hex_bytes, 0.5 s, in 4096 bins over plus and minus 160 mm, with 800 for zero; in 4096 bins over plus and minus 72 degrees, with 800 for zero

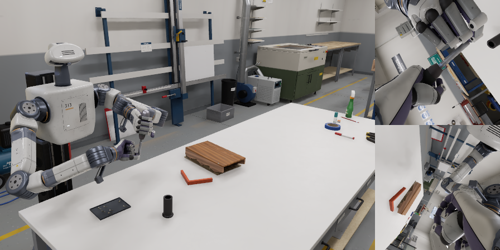R -184 581 1262, 91 24 34, -35 1 94, 0, tips 18 41 106, 19 54 108, 7 44 65, -10 42 58, -22 41 53. L -110 471 1267, 97 23 -11, 13 -9 99, 0, tips 35 -64 103, 20 -38 67, 5 -37 67, -9 -31 65, -21 -29 64. Base. Camera 815, 1 33 94, 100 -3 0

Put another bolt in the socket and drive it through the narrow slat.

800800800800800800FFF8008008008008008008008008008008008008008008008368F97AE5CE8647D6FFF800800800800800800800800800800800800800800800800800800
